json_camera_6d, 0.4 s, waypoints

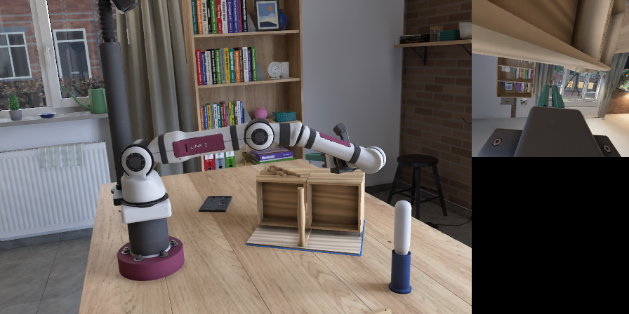R 225 -2 1238, -44 -4 90, -88 20 -42, 6. Camera 523, -6 -97 -23
{"arm": {"position": [0.225, -0.002, 1.238], "rotation": [0.160, 0.980, 0.120, -0.884, 0.196, -0.424], "gripper": 0.006}}

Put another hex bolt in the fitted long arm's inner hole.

{"arm": {"position": [0.199, 0.008, 1.218], "rotation": [0.160, 0.980, 0.120, -0.884, 0.196, -0.424], "gripper": 0.000}}
